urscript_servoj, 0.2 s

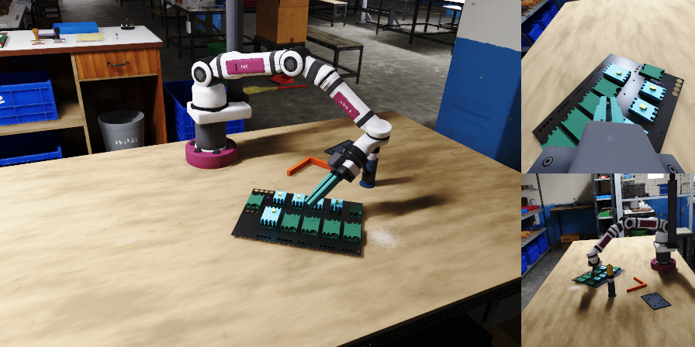R joints -35 70 56 -73 104 117, 449 119 61, 4 -76 -65, -98 9 -17, 6. Camera 1222 -380 621, -80 37 -47, 41 91 2
servoj([-0.6059, 1.2304, 0.9858, -1.2804, 1.8202, 2.0387])
rq_move(236)

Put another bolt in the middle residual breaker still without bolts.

servoj([-0.6013, 1.2736, 0.9435, -1.2968, 1.8357, 2.1348])
rq_move(255)
